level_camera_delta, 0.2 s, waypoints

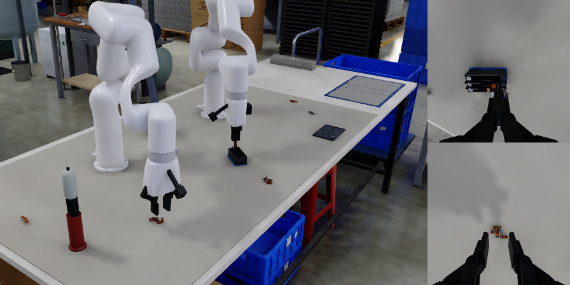R -141 720 1141, -4 100 -3, -77 -5 -63, 33. L 97 691 1599, 1 100 0, -29 0 96, 0. Camera 788, 1 41 91, 100 -2 0

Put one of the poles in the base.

R500500500 L501503500500500500501
